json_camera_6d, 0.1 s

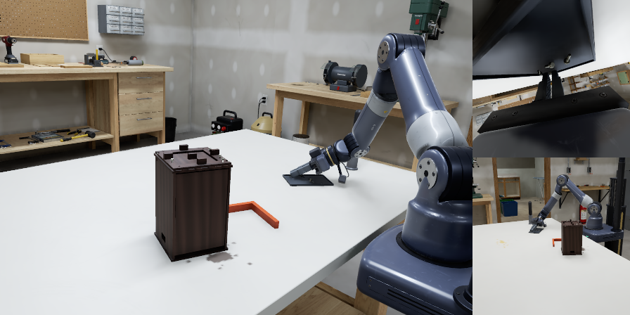R 198 53 1316, -85 42 31, -21 27 -94, 6. Base. Camera 436, 6 -96 -29
{"arm": {"position": [0.198, 0.053, 1.316], "rotation": [0.482, 0.865, 0.141, -0.212, 0.271, -0.939], "gripper": 0.006}, "base": [0.000, 0.000, 0.000]}

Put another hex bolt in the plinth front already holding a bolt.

{"arm": {"position": [0.198, 0.047, 1.314], "rotation": [0.484, 0.864, 0.140, -0.212, 0.271, -0.939], "gripper": 0.000}, "base": [0.000, 0.000, 0.000]}
